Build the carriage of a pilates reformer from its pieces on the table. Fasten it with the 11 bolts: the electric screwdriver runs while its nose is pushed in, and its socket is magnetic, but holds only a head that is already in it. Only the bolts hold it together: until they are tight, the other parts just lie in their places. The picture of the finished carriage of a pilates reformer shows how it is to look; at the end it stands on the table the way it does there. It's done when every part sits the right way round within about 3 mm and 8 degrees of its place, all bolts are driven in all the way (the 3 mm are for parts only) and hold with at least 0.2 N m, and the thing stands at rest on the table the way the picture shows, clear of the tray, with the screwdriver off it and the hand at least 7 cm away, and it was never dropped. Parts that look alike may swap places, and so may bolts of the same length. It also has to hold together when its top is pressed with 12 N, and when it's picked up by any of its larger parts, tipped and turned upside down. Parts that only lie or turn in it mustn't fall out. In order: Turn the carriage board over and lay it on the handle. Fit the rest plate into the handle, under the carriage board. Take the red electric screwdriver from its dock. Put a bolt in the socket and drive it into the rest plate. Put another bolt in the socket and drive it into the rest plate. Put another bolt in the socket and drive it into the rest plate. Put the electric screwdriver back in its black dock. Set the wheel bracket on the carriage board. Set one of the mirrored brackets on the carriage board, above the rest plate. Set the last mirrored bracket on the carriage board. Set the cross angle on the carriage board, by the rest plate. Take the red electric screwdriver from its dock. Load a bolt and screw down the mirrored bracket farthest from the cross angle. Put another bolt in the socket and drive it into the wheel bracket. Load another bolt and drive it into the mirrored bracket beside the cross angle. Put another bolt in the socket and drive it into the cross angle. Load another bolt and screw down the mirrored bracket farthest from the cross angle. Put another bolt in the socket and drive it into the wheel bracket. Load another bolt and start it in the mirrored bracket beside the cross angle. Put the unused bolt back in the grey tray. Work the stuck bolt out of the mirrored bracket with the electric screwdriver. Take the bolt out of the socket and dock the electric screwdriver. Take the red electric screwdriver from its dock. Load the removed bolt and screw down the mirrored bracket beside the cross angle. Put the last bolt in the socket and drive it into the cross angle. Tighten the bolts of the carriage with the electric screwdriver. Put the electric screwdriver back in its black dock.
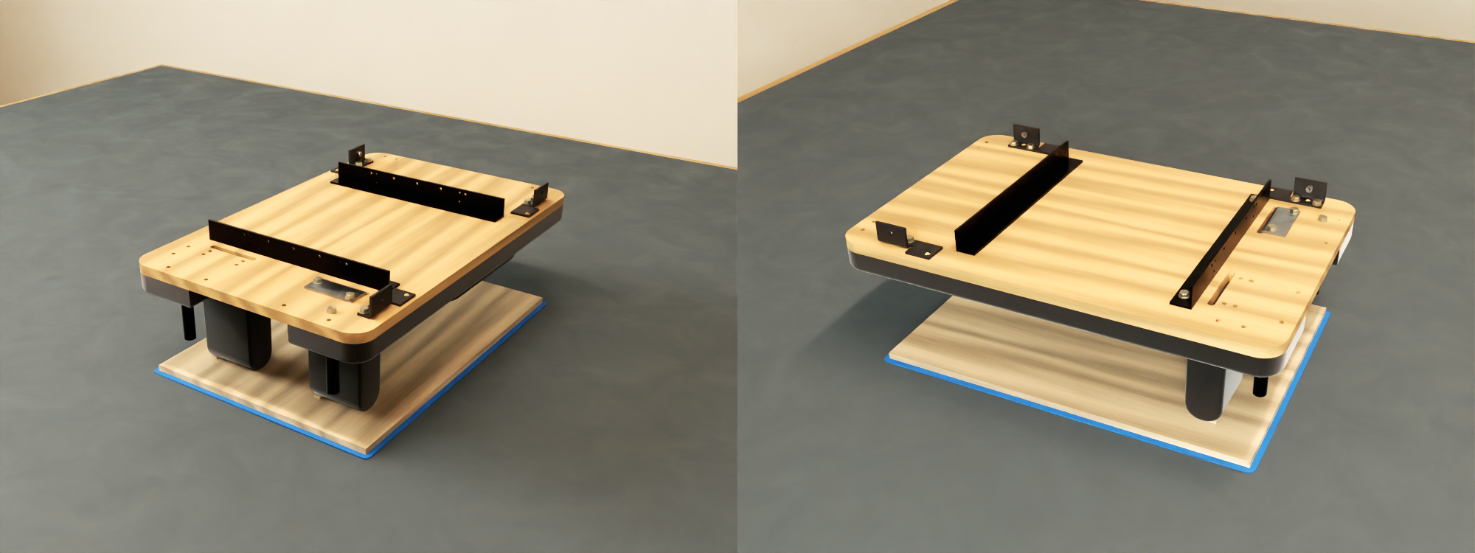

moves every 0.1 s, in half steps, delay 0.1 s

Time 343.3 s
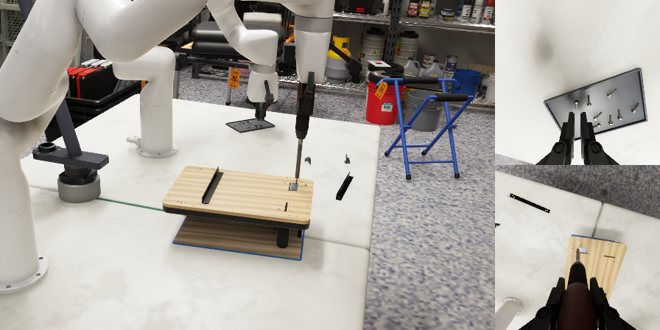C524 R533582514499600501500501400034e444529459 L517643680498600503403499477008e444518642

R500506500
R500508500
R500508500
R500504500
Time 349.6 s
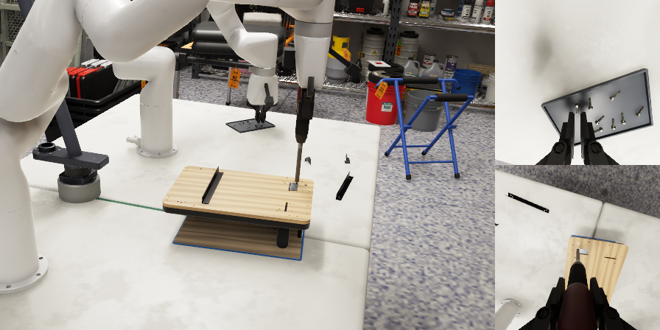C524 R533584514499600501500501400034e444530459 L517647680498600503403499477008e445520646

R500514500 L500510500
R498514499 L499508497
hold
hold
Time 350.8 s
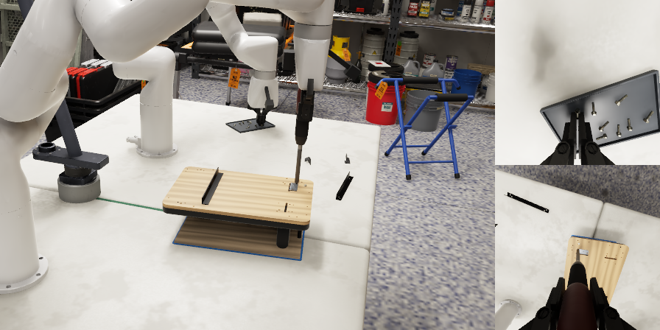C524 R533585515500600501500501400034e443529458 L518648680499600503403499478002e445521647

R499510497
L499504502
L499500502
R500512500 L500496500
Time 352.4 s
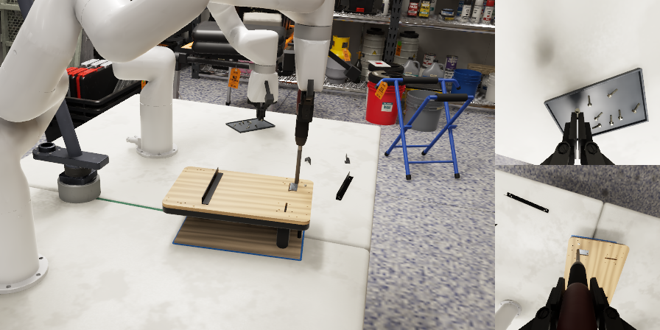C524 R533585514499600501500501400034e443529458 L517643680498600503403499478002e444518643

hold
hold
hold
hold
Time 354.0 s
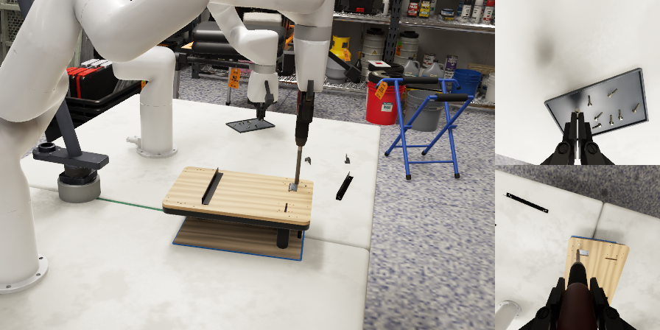C524 R533585514500600501500501400034e444529458 L517643680498600503403499478002e444518643

hold
hold
hold
hold
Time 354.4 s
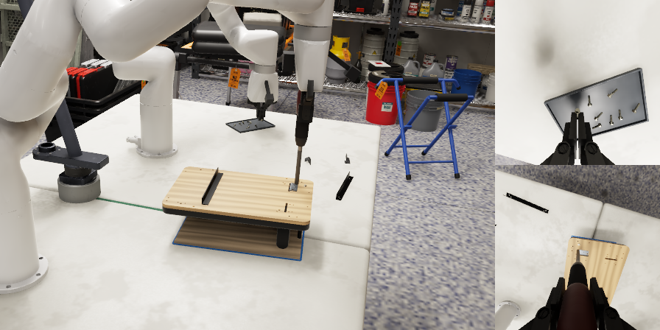C524 R533585514500600500500500400034e443529458 L517643680498600503403499478002e444518643

hold
L500498500
L501490498
L501482494498500499500
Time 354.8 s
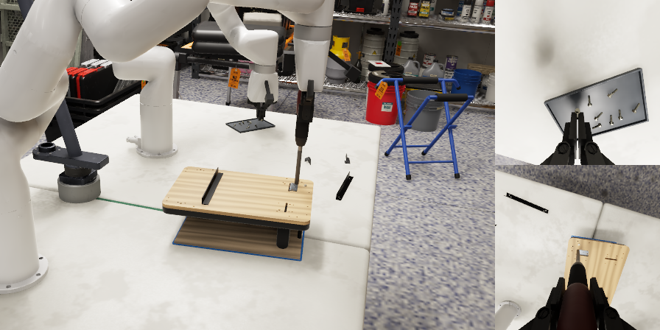C524 R533585514500600501500501400034e443529458 L517642680498600503403499477002e444518642

L503474479494504499500e498486467
L499470461489506499500
L500470436483510497500
L496474415476512498500
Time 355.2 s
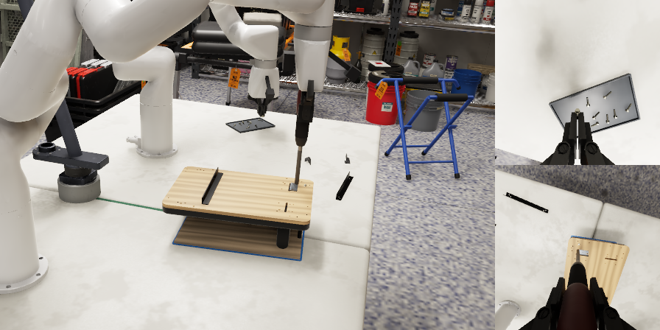C524 R533585514500600500500500400033e443529458 L518636672500600497402500481002e443515632

L496480399471514498500e474492476
R497512501 L493484390469514498500
L489484390469514498500
L493484388470516499500
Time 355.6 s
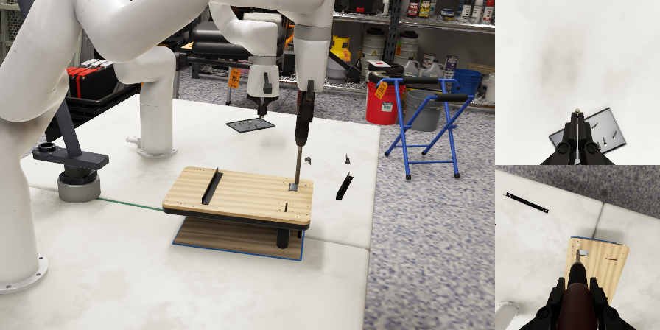C524 R533585514500600500500500400033e443529458 L517633653501598479400499490002e435514632

L493484388470516499500
R497512501 L491484387468516500500
L493484388468514500500
L494488386469514501500
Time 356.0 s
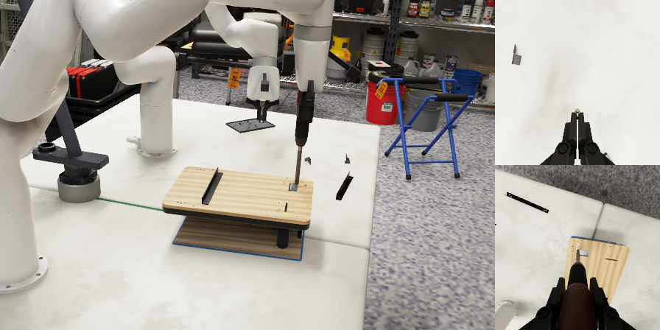C524 R533585514500600500501500400033e443529458 L516630630498591459400499502002e429517639

L495484384470516504500
R500514500 L491482387470516504500
L491482387470514504500
L490484388469514506500
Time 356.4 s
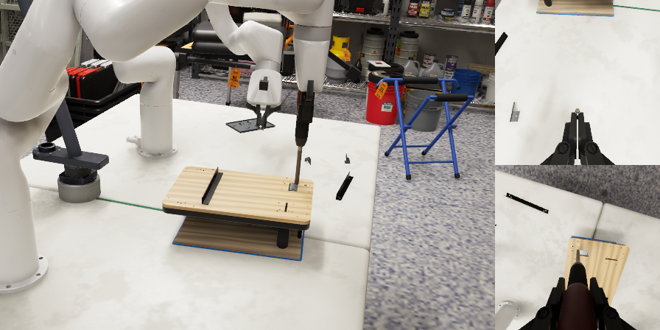C524 R533586514500600500500500400033e444529458 L515627606491581442401499513002e432520646

R497512501 L492484392471514506500
L493482390471514506500
L494480389471514506500e560532544
R497514501 L495480387471516506500
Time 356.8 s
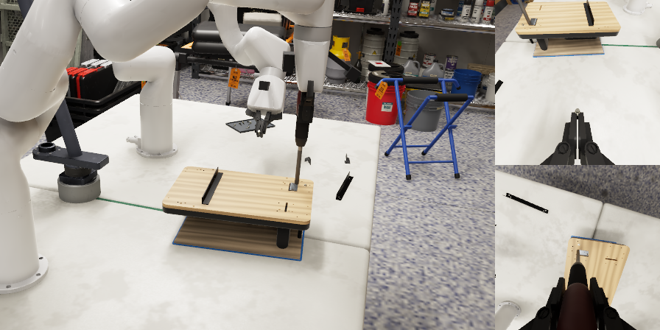C524 R533586514500600500500500400033e443529458 L514623583481566427403498524002e443525654

L495484391473514507500
L493484390472514509500
L494484393473514510500
L495482391473514510500
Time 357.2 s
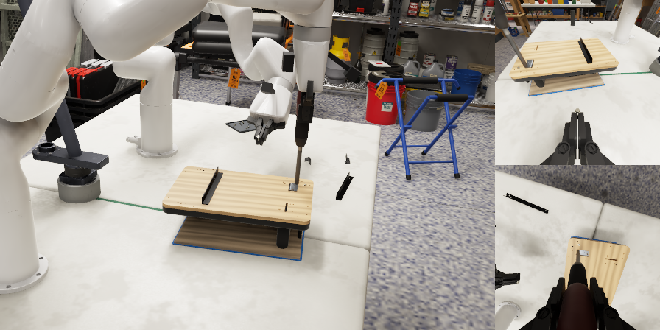C524 R533586514500600501500501400033e443529458 L513620559468548419407498536002e461534659

R498514499 L491482391473514510500
R498516499 L489484397475512511500
L492486405477512512500
L498488418481510510500e572554474
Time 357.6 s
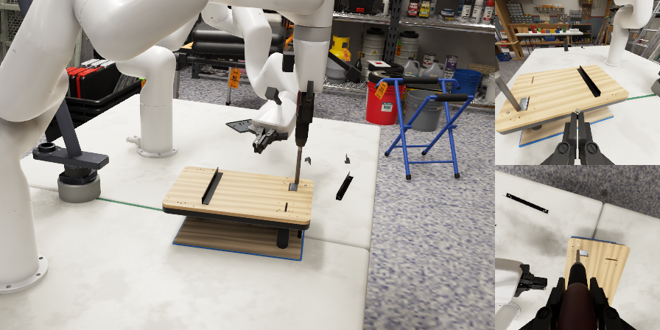C524 R533586514500600501500501400033e443529458 L511616536455529415411499546002e481548658

L503492442486506508500
R497514501 L500492459490504506500
R497510501 L501498482
R497504501
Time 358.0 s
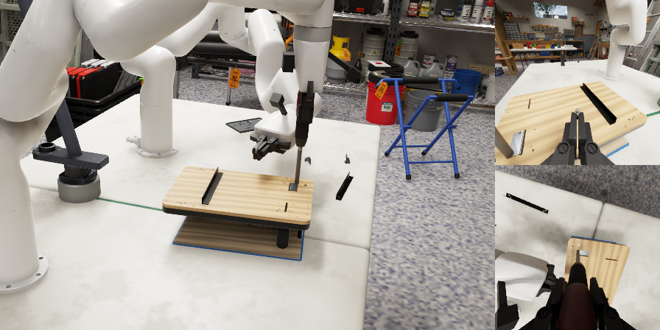C524 R533586514500600501500501400033e443529458 L511614525450518415414498551002e489554654

R497502501
R497502501
R497502501
R498502499 L500500500
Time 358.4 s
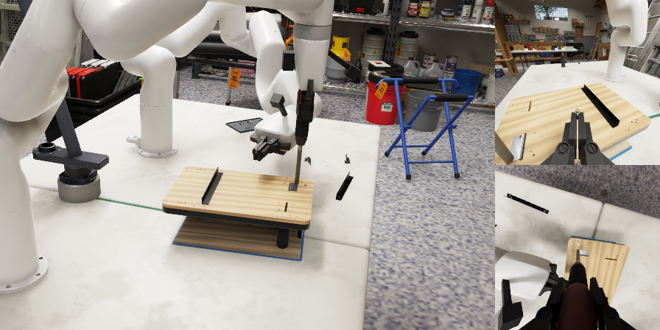C524 R533585514500600501500501400033e443529458 L511614525450519415414499550002e489554655

hold
hold
hold
hold
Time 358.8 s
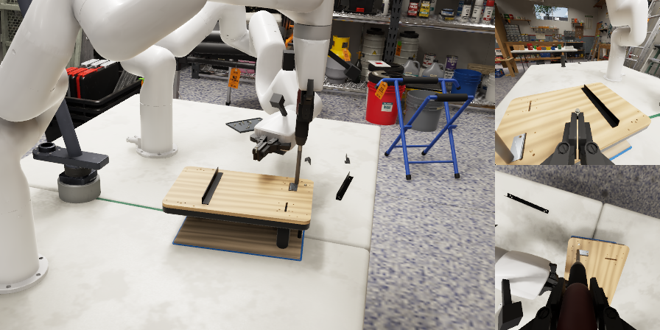C524 R533585514500600501500501400033e443529458 L511614525450519415414499550002e489554655

hold
hold
hold
hold
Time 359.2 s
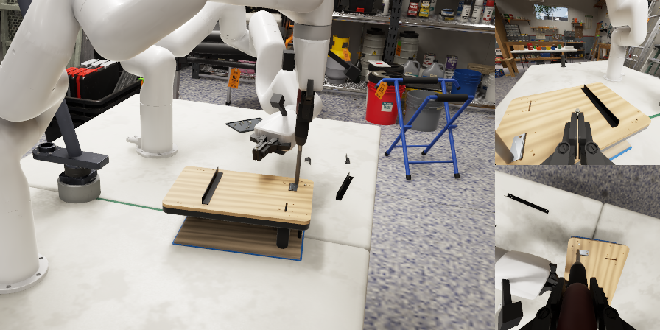C524 R533585514500600501500501400033e443529458 L511614525450519415414499550002e489554655

hold
hold
hold
hold
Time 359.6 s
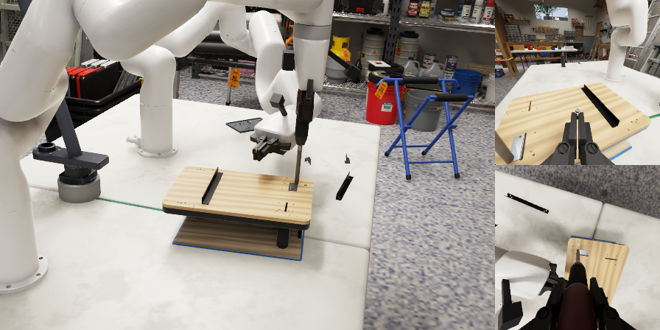C524 R533585514500600501500501400033e443529458 L511614525450519415414499550002e489554655

hold
hold
hold
hold
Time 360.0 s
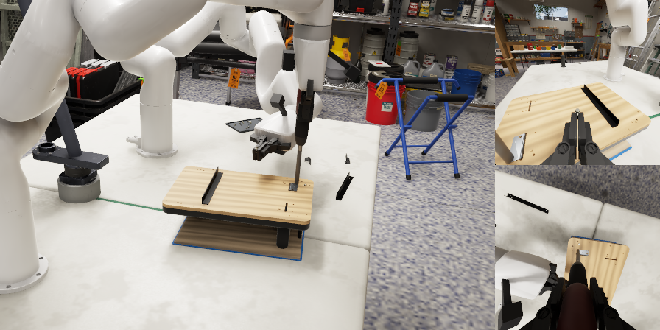C524 R533585514500600501500501400033e443529458 L511614525450519415414499550002e489554655

hold
hold
hold
hold
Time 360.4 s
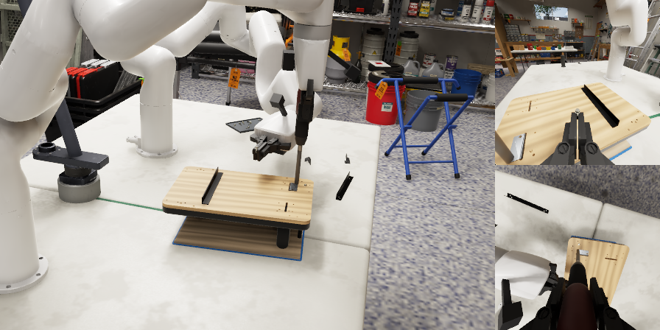C524 R533585514500600501500501400033e443529458 L511614525450519415414499550002e489554655

hold
hold
hold
hold
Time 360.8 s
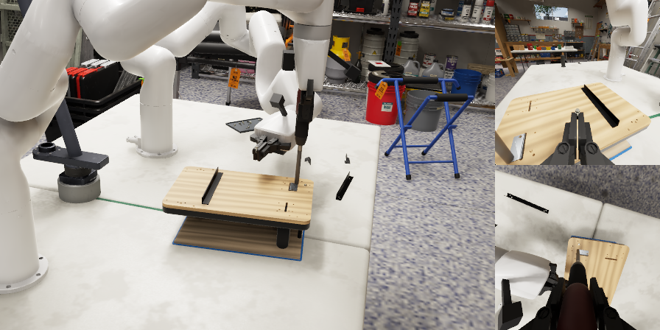C524 R533585514500600501500501400033e443529458 L511614525450519415414499550002e489554655

hold
hold
hold
hold
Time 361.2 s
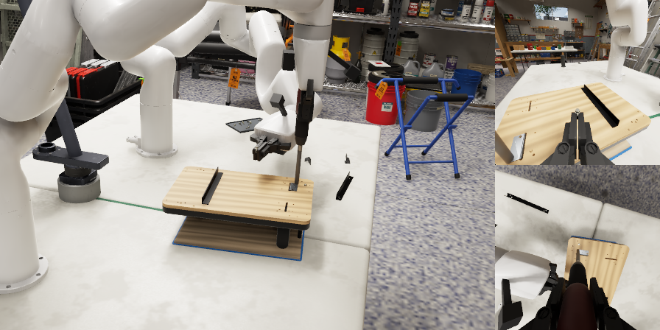C524 R533585514500600501500501400033e443529458 L511614525450519415414499550002e489554655

hold
hold
hold
hold
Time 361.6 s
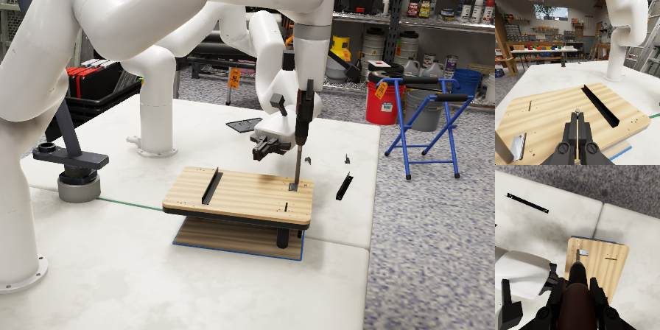C524 R533585514500600501500501400033e443529458 L511614525450519415414499550002e489554655

hold
hold
hold
hold
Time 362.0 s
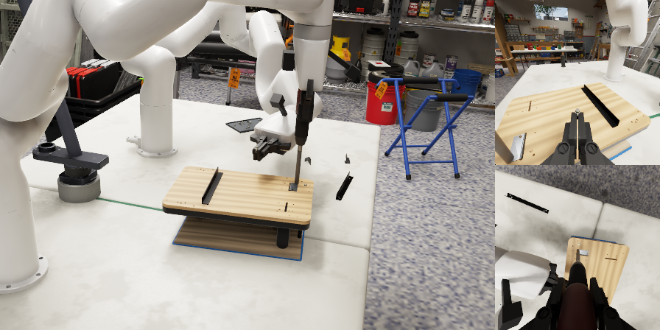C524 R533585514500600501500501400033e443529458 L511614525450519415414499550002e489554655

hold
hold
hold
hold
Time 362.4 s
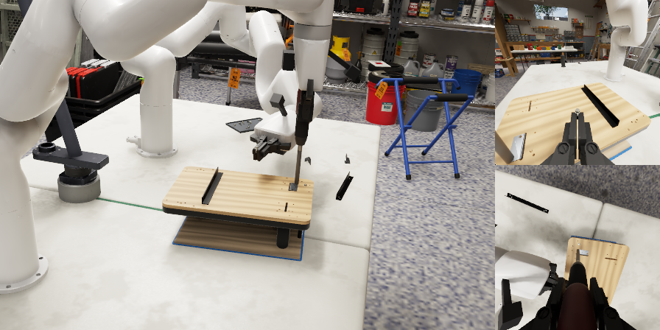C524 R533585514500600501500501400033e443529458 L511614525450519415414499550002e489554655

hold
hold
hold
R500504500
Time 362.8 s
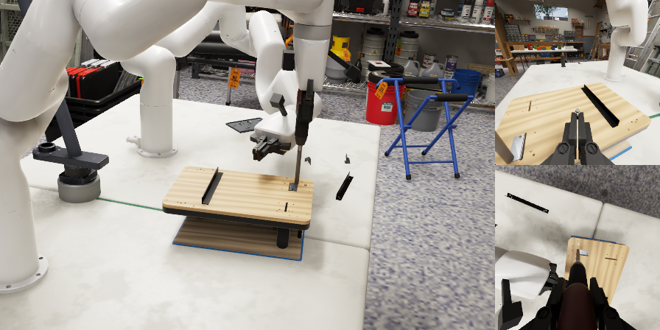C524 R533585514500600501500501400033e443529458 L511614525450519415414499550002e489554655

R499506502
R499510502
R497510501
R498512499
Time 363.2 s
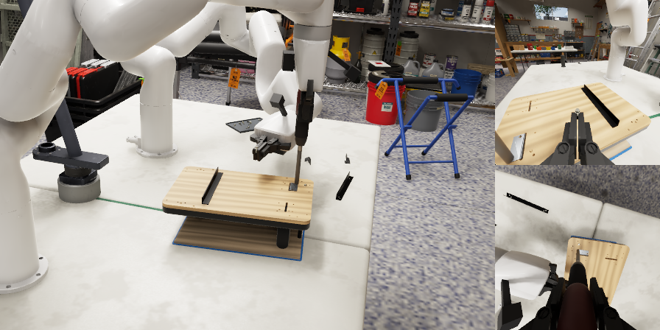C524 R533585514500600500500500400033e443529458 L511614525450519415414499550002e489554655

R498514499
R498514499501500503500
R500512500
hold
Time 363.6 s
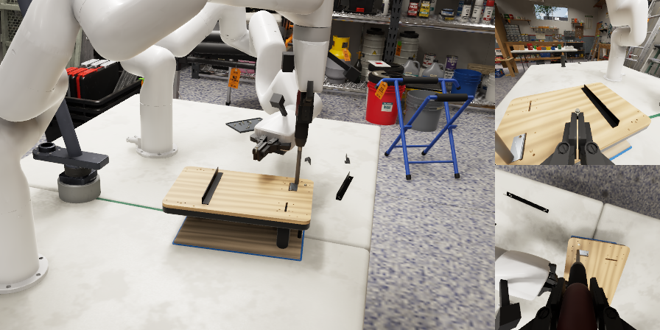C524 R533586514500600501500501400033e443529458 L511614525450519415414499550002e489554655

hold
hold
hold
hold
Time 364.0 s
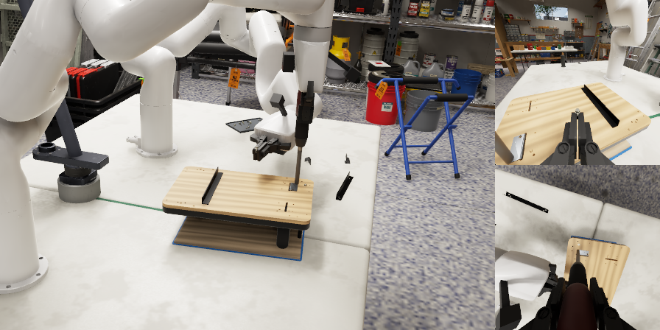C524 R533586514500600500500500400033e443529458 L511614525450519415414499550002e489554655

R498514499
hold
R500512500
R498506499
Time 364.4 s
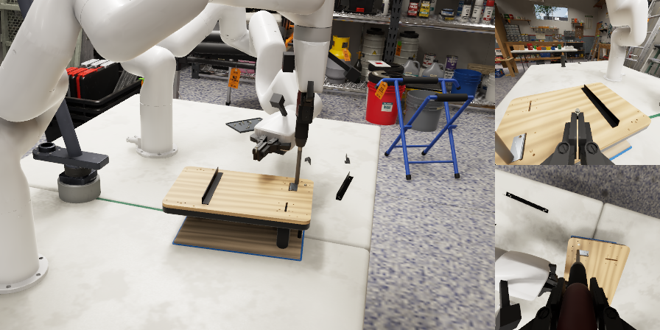C524 R533586514500600501500501400033e443529458 L511614525450519415414499550002e489554655

R498502499
R498496499
R500498500
hold
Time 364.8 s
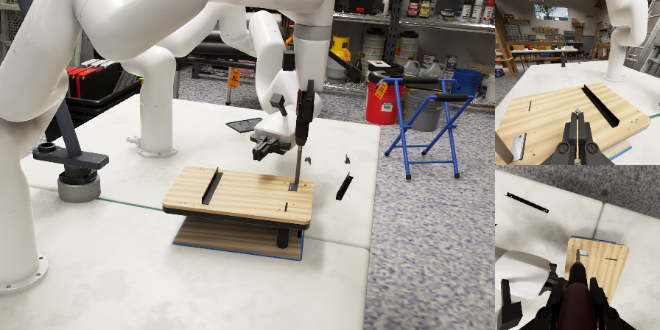C524 R533585514500600501500501400033e443529458 L511614525450519415414499550002e489554655

hold
hold
hold
hold
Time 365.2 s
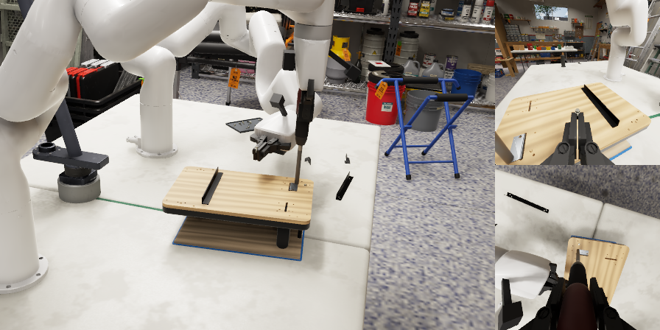C524 R533585514500600501500501400033e443529458 L511614525450519415414499550002e489554655

hold
hold
hold
hold
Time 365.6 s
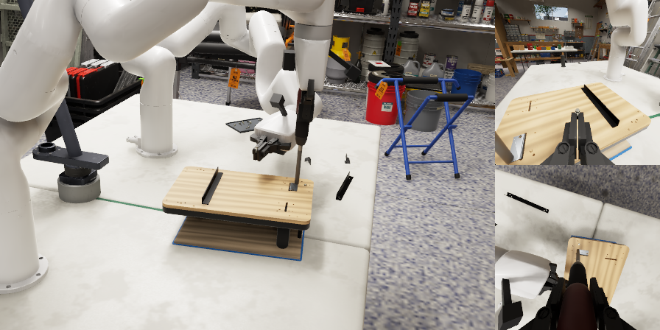C524 R533585514500600501500501400033e443529458 L511614525450519415414499550002e489554655

hold
hold
hold
hold
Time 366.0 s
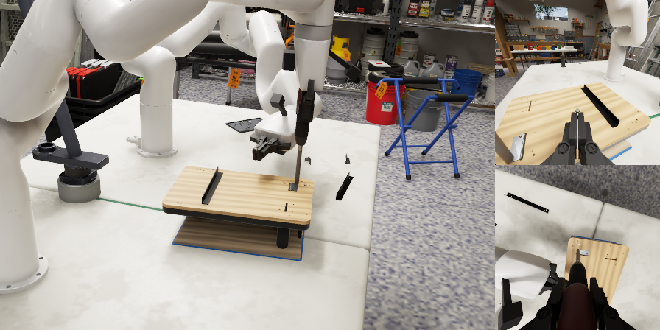C524 R533585514500600501500501400033e443529458 L511614525450519415414499550002e489554655

hold
hold
hold
hold
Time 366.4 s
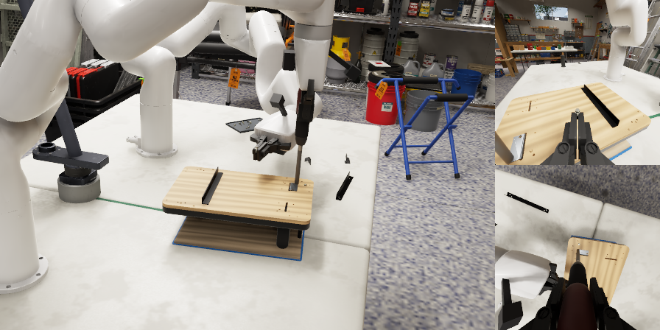C524 R533585514500600501500501400033e443529458 L511614525450519415414499550002e489554655

hold
hold
hold
hold
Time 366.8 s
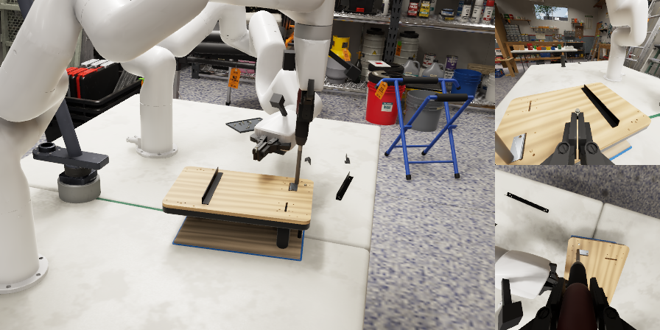C524 R533585514500600501500501400033e443529458 L511614525450519415414499550002e489554655

hold
hold
hold
hold
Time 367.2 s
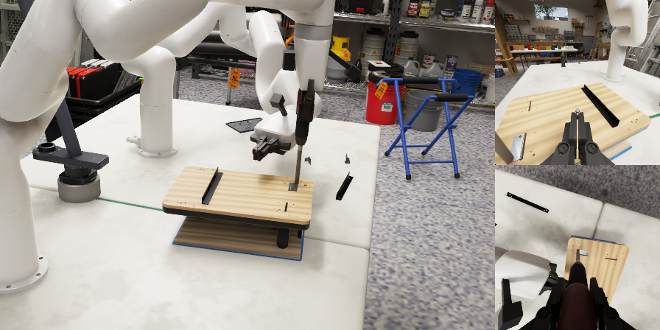C524 R533585514500600501500501400033e443529458 L511614525450519415414499550002e489554655

hold
hold
hold
hold
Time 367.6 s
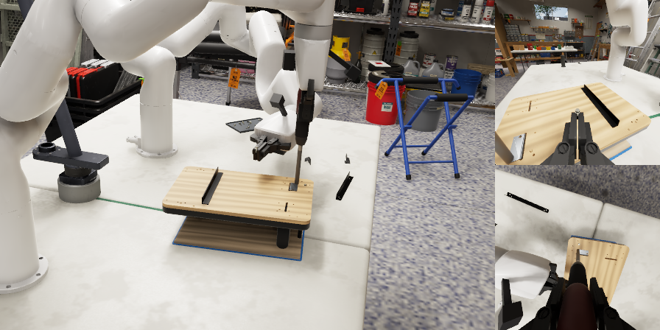C524 R533585514500600501500501400033e443529458 L511614525450519415414499550002e489554655

hold
hold
hold
hold
